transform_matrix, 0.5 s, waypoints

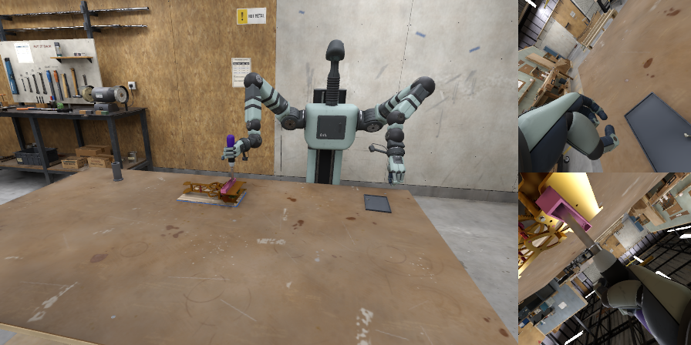R 493 -499 189, 34 -94 -7, 94 34 -4, 0, tips 29 53 87, 17 30 59, 4 30 58, -8 27 53. L 525 210 98, 0 0 -100, -100 1 0, 5, tips 15 -26 90, 15 -52 91, 6 -37 62, -8 -34 55. Base. Camera 1618 -159 526, -93 -14 -34, -14 99 0
right matrix: -0.058 0.939 0.340 0.493 0.051 0.343 -0.938 -0.499 -0.997 -0.038 -0.067 0.189; gripper: 0.000; thumb: 0.029 0.053 0.087; index: 0.017 0.030 0.059; middle: 0.004 0.030 0.058; ring: -0.008 0.027 0.053
left matrix: -0.006 -1.000 0.002 0.525 -1.000 0.006 0.002 0.210 -0.002 -0.002 -1.000 0.098; gripper: 0.005; thumb: 0.015 -0.026 0.090; index: 0.015 -0.052 0.091; middle: 0.006 -0.037 0.062; ring: -0.008 -0.034 0.055
base: 0.000 0.000 0.000

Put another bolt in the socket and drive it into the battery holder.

right matrix: -0.063 0.938 0.340 0.493 0.045 0.343 -0.938 -0.499 -0.997 -0.044 -0.064 0.184; thumb: 0.029 0.055 0.086; index: 0.018 0.038 0.047; middle: 0.005 0.037 0.047; ring: -0.009 0.036 0.046
left matrix: -0.006 -1.000 0.001 0.525 -1.000 0.006 0.003 0.209 -0.003 -0.001 -1.000 0.098; middle: 0.006 -0.037 0.061; ring: -0.008 -0.034 0.056
